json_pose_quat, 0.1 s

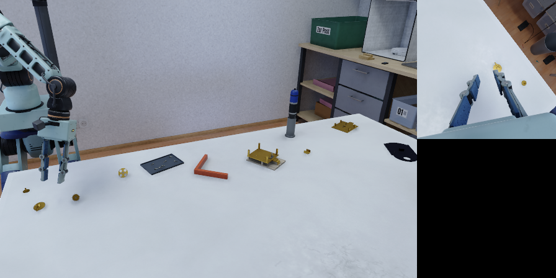R 567 123 112, 22 -26 -94, -39 -91 16, 40. Base. Camera 1587 276 663, -85 31 -43, 35 94 -1
{"arm": {"position": [0.567, 0.123, 0.112], "rotation": [0.109, 0.967, -0.185, 0.136], "gripper": 0.040}, "base": [0.000, 0.000, 0.000]}

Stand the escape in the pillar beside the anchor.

{"arm": {"position": [0.571, 0.121, 0.108], "rotation": [0.112, 0.951, -0.155, 0.242]}}
